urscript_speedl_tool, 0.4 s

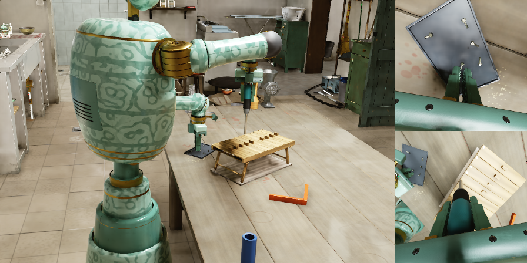R 218 469 1732, 0 100 0, 100 0 -5, 31. L 17 723 1801, 0 100 0, 29 0 -96, 7. Base. Camera 1507, 1 34 94, 100 -2 0

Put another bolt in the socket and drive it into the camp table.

speedl(in_tool([-0.003, -0.001, 0.013, 0.00, 0.00, 0.00]), a=5) # right
rq_move(255) # right
speedl(in_tool([0.000, 0.000, 0.000, 0.00, 0.00, 0.00]), a=5) # left
rq_move(236) # left
set_base([0.000, 0.000, 0.000])
